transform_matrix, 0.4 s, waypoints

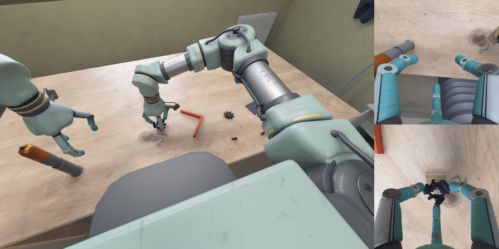R 481 -21 829, -1 -1 -100, -56 83 0, 59, tips 0 -37 146, 33 18 146, -33 19 146. L 401 234 958, 1 0 -100, 59 -81 0, 84, tips 0 50 146, 43 -25 147, -43 -25 146. Base. Camera 94 -22 1331, 54 -19 -82, -33 -94 0
right matrix: -0.829 -0.559 -0.014 0.481 -0.559 0.829 -0.005 -0.021 0.014 0.003 -1.000 0.829; gripper: 0.059; thumb: 0.000 -0.037 0.146; index: 0.033 0.018 0.146; middle: -0.033 0.019 0.146
left matrix: 0.806 0.593 0.006 0.401 0.593 -0.806 0.001 0.234 0.005 0.003 -1.000 0.958; gripper: 0.084; thumb: 0.000 0.050 0.146; index: 0.043 -0.025 0.147; middle: -0.043 -0.025 0.146
base: 0.000 0.000 0.000

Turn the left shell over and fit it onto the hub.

right matrix: -0.859 -0.511 -0.016 0.480 -0.511 0.860 -0.007 -0.021 0.017 0.003 -1.000 0.811; gripper: 0.044; thumb: 0.000 -0.026 0.144; index: 0.020 0.012 0.143; middle: -0.019 0.010 0.141
left matrix: 0.806 0.592 0.006 0.401 0.592 -0.806 0.001 0.234 0.005 0.003 -1.000 0.958; thumb: 0.000 0.049 0.146; index: 0.044 -0.025 0.147; middle: -0.044 -0.024 0.146
